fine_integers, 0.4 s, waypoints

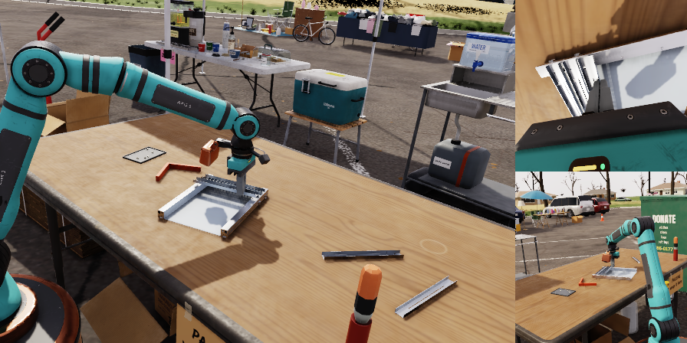R 718 -374 55, 3 -1 -100, -95 -32 -2, 0. Base. Camera -195 -1197 659, 70 59 -40, 66 -74 8
71775,-37423,5529,-25499,18252,-433,11,0,0,0

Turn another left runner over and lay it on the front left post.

71799,-37436,3841,-25385,18215,-528,5,0,0,0
